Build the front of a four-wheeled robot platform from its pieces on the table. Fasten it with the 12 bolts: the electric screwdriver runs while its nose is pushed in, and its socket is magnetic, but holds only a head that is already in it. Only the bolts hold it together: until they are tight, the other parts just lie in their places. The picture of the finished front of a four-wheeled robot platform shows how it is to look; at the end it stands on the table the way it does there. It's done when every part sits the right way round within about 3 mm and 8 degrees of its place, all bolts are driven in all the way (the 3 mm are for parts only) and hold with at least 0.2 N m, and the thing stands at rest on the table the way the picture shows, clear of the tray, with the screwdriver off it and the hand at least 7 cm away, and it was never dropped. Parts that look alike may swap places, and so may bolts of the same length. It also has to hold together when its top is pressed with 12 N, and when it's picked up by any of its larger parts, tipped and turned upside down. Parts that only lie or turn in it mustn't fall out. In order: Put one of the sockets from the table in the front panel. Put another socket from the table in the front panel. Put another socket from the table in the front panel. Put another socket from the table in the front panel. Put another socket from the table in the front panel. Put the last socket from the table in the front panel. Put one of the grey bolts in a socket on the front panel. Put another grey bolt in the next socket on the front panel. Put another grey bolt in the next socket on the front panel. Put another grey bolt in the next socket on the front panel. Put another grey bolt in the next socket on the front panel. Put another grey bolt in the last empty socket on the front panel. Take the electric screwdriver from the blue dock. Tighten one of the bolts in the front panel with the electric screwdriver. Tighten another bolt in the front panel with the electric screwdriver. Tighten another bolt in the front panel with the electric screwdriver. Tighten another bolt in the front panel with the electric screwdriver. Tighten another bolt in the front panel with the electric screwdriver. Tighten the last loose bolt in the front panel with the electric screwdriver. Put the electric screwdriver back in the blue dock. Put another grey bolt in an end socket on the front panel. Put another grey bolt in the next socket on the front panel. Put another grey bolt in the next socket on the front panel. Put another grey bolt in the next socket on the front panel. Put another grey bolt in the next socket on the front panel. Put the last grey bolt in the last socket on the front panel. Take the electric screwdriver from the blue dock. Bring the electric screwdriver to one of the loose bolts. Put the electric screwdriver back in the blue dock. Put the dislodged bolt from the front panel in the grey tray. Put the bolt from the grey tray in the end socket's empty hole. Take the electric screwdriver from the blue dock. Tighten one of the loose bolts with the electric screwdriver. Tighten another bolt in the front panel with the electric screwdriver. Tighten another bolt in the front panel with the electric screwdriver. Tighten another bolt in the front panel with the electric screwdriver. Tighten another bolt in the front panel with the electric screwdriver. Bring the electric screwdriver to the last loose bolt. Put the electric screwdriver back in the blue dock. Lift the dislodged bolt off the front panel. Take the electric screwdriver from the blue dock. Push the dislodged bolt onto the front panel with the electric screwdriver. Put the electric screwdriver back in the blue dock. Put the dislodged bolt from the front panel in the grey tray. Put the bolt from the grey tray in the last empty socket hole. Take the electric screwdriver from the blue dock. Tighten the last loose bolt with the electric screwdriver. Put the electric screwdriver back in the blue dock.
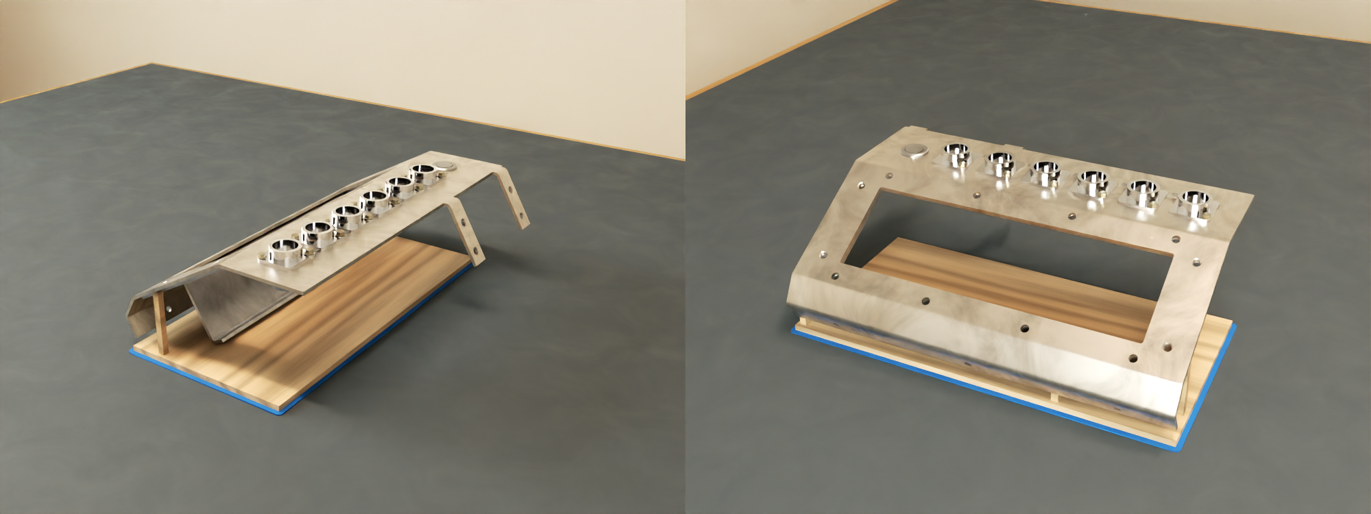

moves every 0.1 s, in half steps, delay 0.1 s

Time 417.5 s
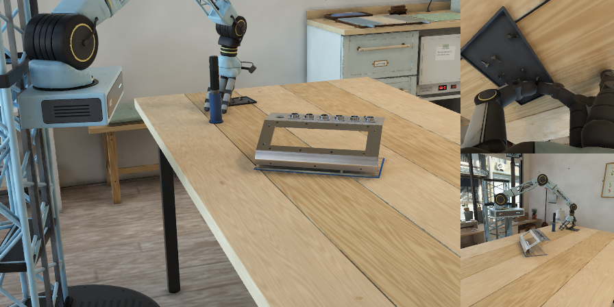C517 R492640846488599502474499403000t500487657i530618662m500510660r470618663e449501768

Ri500496503r500499501
Ri500497502r500498501
hold
R500498500500498497500i500497502r500499500
R500490500498494496500r500499500
R497482503496482489500
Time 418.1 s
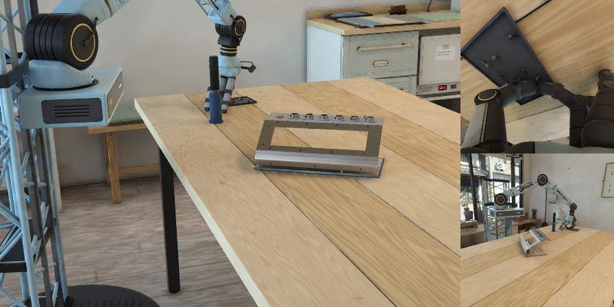C517 R492639846489599501475498403000t500487657i530616664m500510660r470614665e449501768

R489480509492460478500r500499501
R480484517489442467500
R478492520491436461500
R478498520495440462500
R479502519499454467500
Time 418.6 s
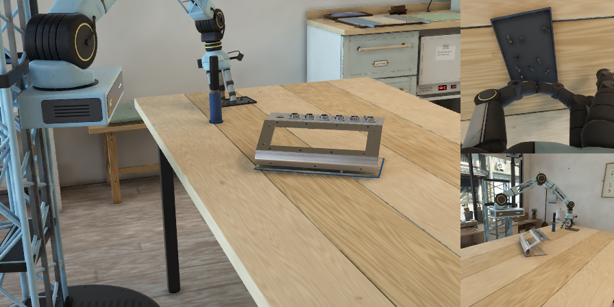C517 R490636850514599496518493402000t500487657i530615665m500510660r470614665e435498773

R479506516500468479500
R485510508499486489500
R495510503501496496500
hold
Rm500498500
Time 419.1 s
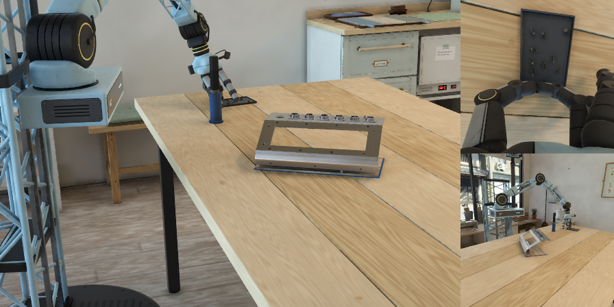C517 R486638853527596500535490407000t500487657i530615665m500510660r470614666e423496776

hold
hold
Rt500502499
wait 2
Rm500498499
R500502497i500498501r500499501
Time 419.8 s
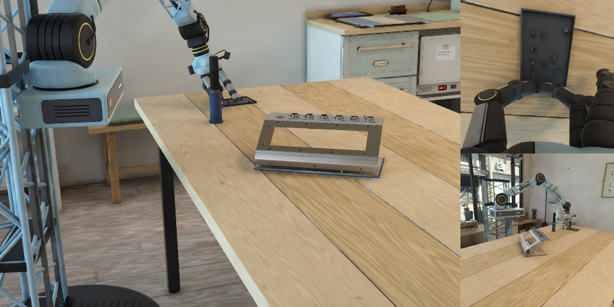C517 R486638853527596500535490407000t500487658i530615665m500509660r470614666e423496776

R497504497i500497502
R495504496r500498502
R494502498
R495500496i500499501r500498501
Ri500499501r500500499
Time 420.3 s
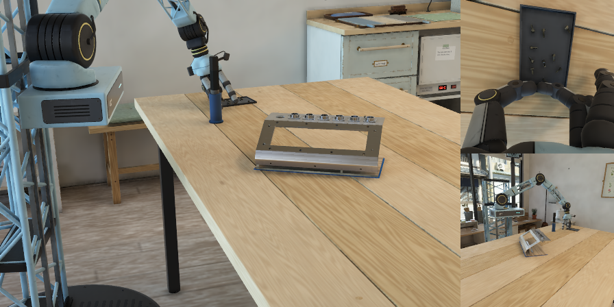C517 R486639852527596500535490407000t500487658i530612667m500509660r470612667e422496776

R497498497r500500499
R495498496r500499500
Rr500499501
R498498496
hold
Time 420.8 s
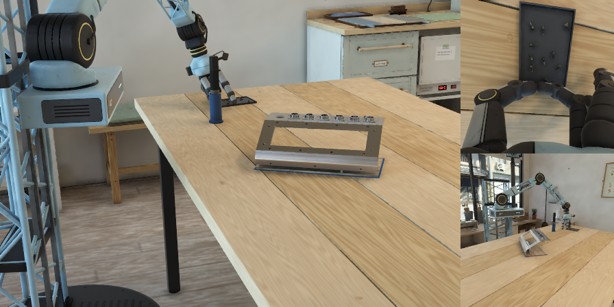C517 R485639852528596500535490407000t500487658i530611668m500509660r470611667e422496776

R498498496
R497498497
R497498497
R497498497
R498498496
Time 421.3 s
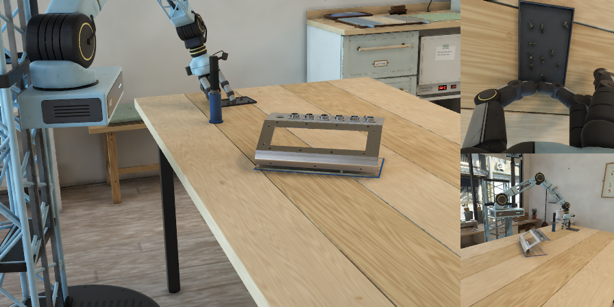C517 R484638851527596500535490407000t500487658i530611668m500509660r470610668e421495776

hold
hold
R500498500
hold
R499496502
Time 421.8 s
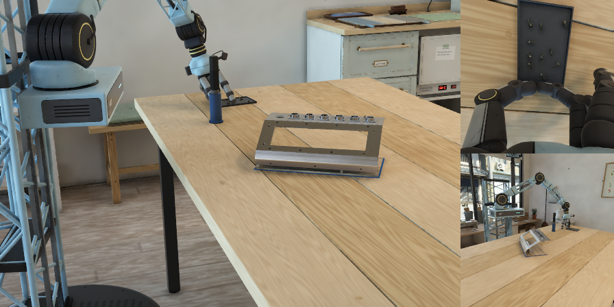C517 R484638850527596500535490407000t500487657i530611668m500509660r470610668e421494775

R500492500m500497499
R500488500
R503482500
R509484505
R516486508
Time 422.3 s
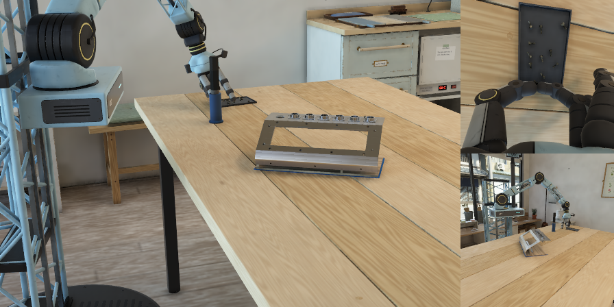C517 R484636851528596500535490407000t500487657i530611668m500509660r470610668e421493775

R518494510m500497498
R512496507
R507498504
hold
hold
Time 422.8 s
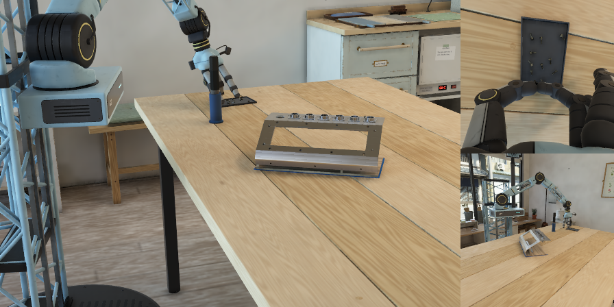C517 R488634853527596500535490407000t500487657i530611668m500508660r470610668e423494775

hold
hold
hold
hold
hold
hold
R500498500
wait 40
R500484500
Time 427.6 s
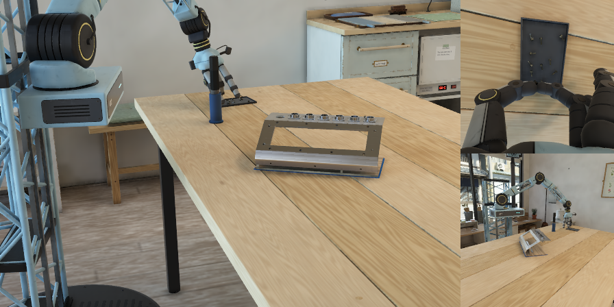C517 R488634853527596500535490407000t500487657i530611668m500508660r470610668e423494775

R500460500
R500432497e499462476
R500410497
R500398497497504500500
R499394502497508500500
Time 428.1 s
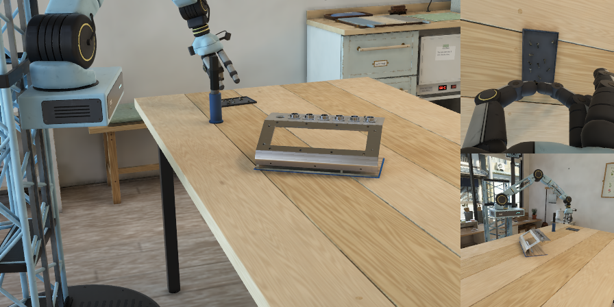C517 R488618852528596500535490407000t500487657i530611668m500508660r470610668e422487770

R500396503497510500500
R502396501497514500500
R506398490497516500500
R515404473497518500500
R528424451497520500500
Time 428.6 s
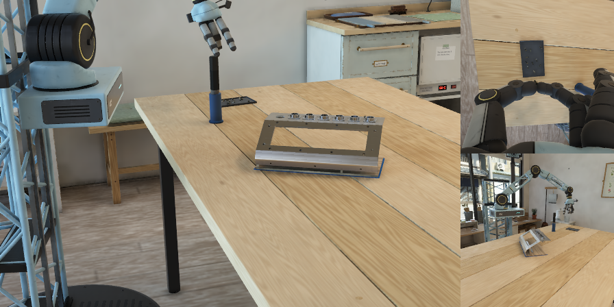C517 R489590851527596495524488404000t500487657i530611668m500508660r470610668e419476763

R538450430496522502500
R545476415496522502500e518468466
R547490409496524502500
R547498406496524502500
R547500409496526502500
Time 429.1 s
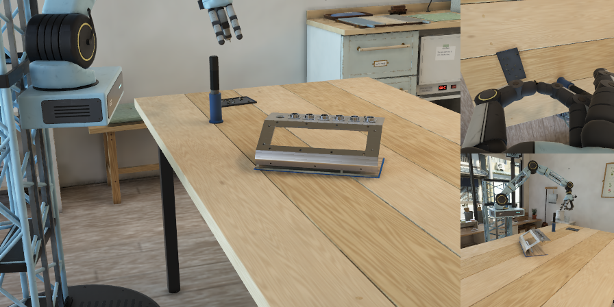C517 R499580830524596487503486401000t500487657i530611668m500508660r470610668e421467754

R550498409494526501500
R552498410496526502500
R550502412496528502500
R550502412495528503500
R548500412495528503500
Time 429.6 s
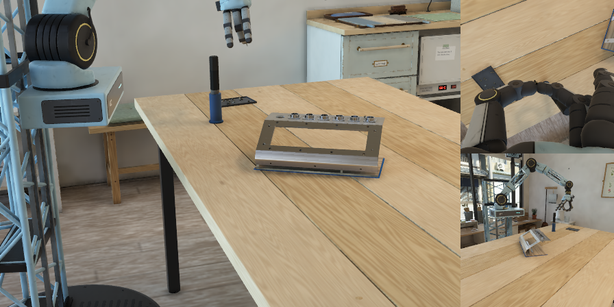C517 R513581806519596479479483404000t500487657i530611668m500508660r470610668e426463747

R549496410496528502500
R550496409497528503500
R550498406497528503500
R550502403496530502500
R547502406497528503500
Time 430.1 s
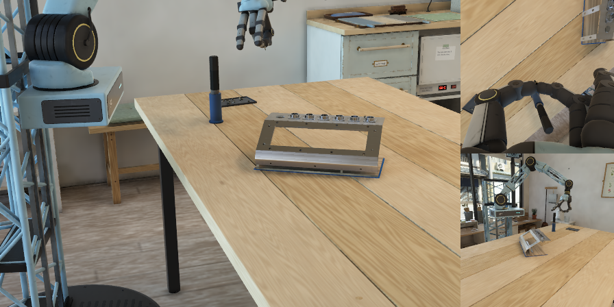C517 R526580781510596472455480413000t500487657i530611668m500508660r470610668e433461742

R549500408497528503500
R550498409496528505500
R549500410496526505500
R550502412497526503500
R552500410499526502500
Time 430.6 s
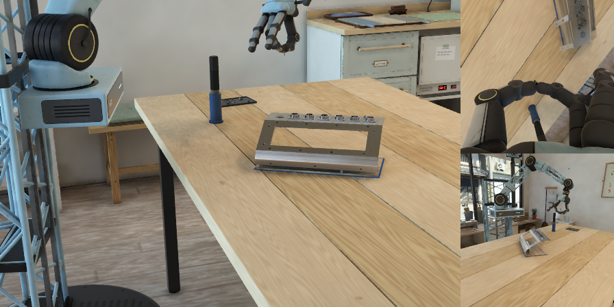C517 R539581757499595469435476428000t500487657i530611668m500508660r470610668e444463738

R554498407499524502500
R551500407497522503500
R549500408497522503500
R549500408500522503500e551512467
R550500406500520503500
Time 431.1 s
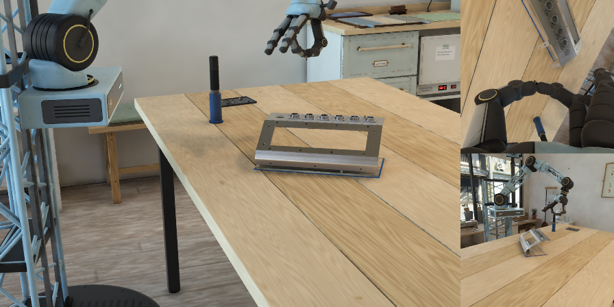C517 R553580732489594469421473445000t500487657i530611668m500508660r470610668e456466733

R550498406499518502500
R546500408499516502500
R546502408500514500500
R547502406500512500500
R548508412500508500500
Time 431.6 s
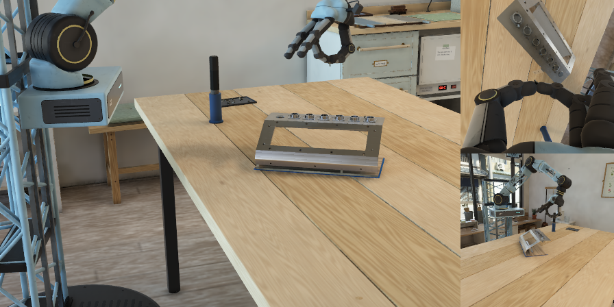C517 R566581707483594471414471458000t500487657i530611668m500508660r470610668e470471724

R547522416
R539546431
R525572451
R511590475
R502594491
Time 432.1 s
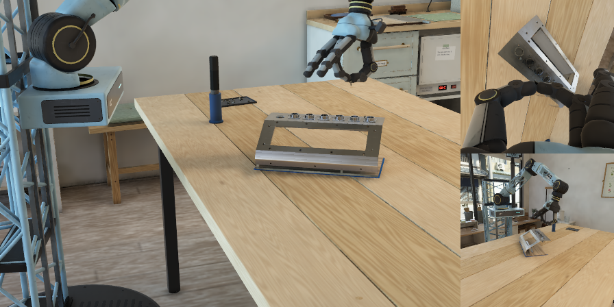C517 R576593689481594472413471460000t500487657i530611668m500508660r470610668e482479717

R497576500
R499550502
R500526500
hold
hold
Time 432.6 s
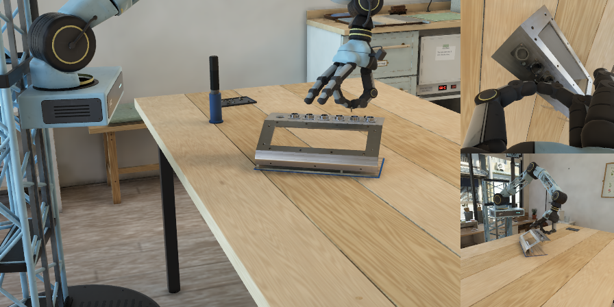C517 R576608689482594471413471460000t500487657i530611668m500508660r470610668e487487719

hold
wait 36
R498502499
R497506495
R496508492
R496510492
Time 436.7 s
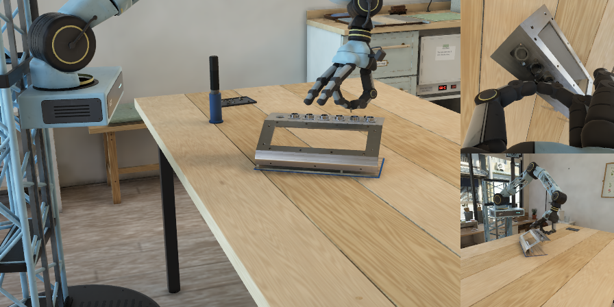C517 R576608688482594471413471460000t500487657i530611668m500508660r470610668e487487719

R498510493
R499506494
R500504497
hold
hold
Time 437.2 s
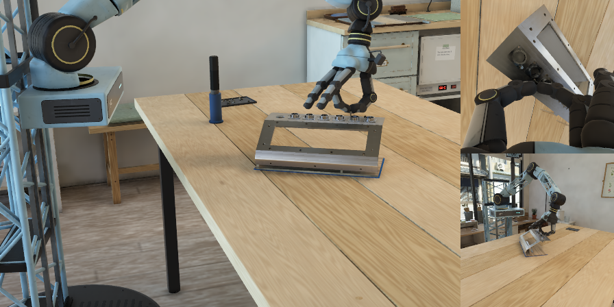C517 R575610687482594471413471460000t500487657i530611668m500508660r470610668e488487718

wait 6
R498500499
R498502499
hold
R501504498
hold
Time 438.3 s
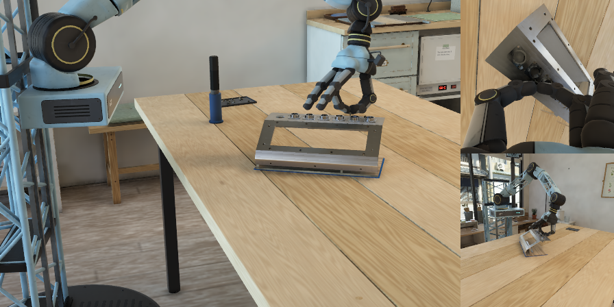C517 R575611687482594471413471460000t500487657i530611668m500508660r470610668e488487718

R500504500
hold
R500502500
hold
hold
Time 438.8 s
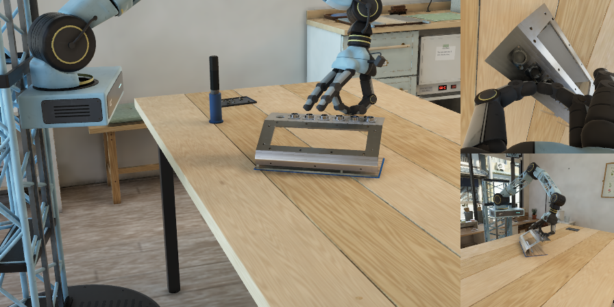C517 R575611686482594471413471460000t500487657i530611668m500508660r470610668e488488718

hold
hold
hold
hold
hold
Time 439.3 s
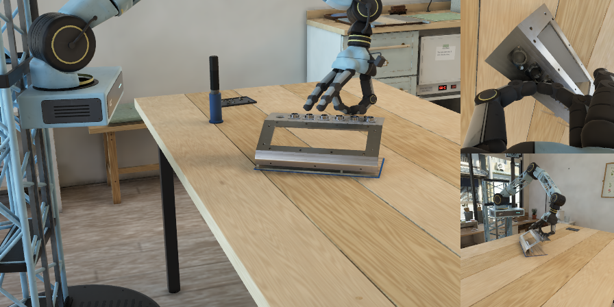C517 R575611686482594471413471460000t500487657i530611668m500508660r470610668e488488718

hold
hold
hold
R500496500
R502490501502500501500
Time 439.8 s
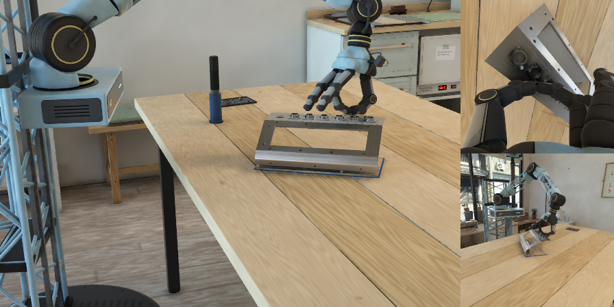C517 R575611686482594471413471460000t500487657i530611668m500508660r470610668e488488718

R504482508
R505482512
R505488512
R503496505
R502498501
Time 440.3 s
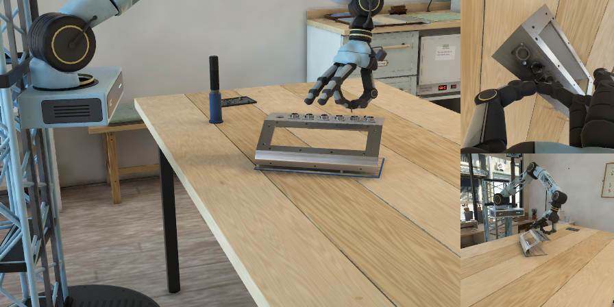C517 R576608689482594472413471460000t500487657i530611668m500508660r470610668e488487718

hold
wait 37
R498502499
R497504495
R494508492
R494510492
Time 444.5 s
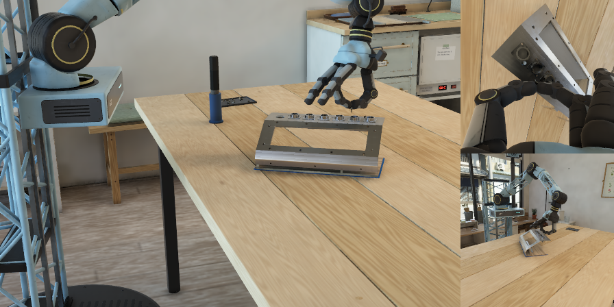C517 R576608689482594472413471460000t500487657i530611668m500508660r470610668e488487718

R495510493
R498508493
hold
hold
R500500500
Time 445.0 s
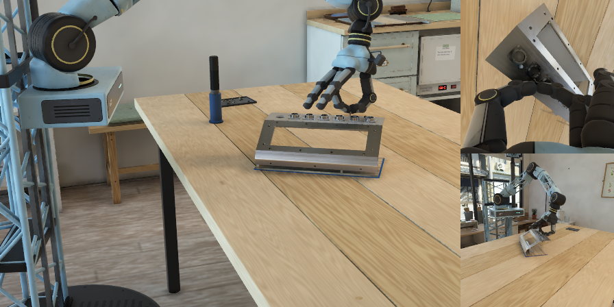C517 R575610687482594472413471460000t500487657i530611668m500508660r470610668e488487718

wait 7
R500502500
hold
R500504500
hold
R501502498
